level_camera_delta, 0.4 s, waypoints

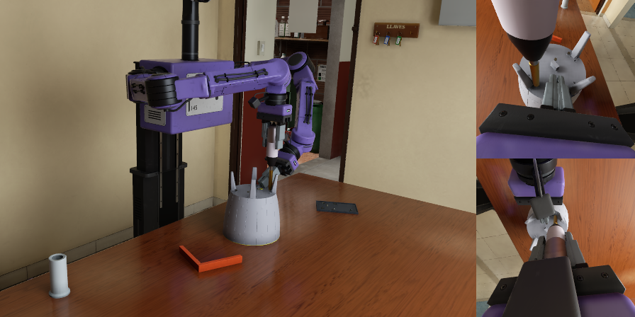R 118 326 1420, 0 100 0, 80 0 -60, 35. L 98 459 1447, -61 57 -55, -67 0 74, 2. Base. Camera 619, 1 26 97, 100 -4 0

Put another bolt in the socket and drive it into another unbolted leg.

R500491500500500500490 L500503500501500500504
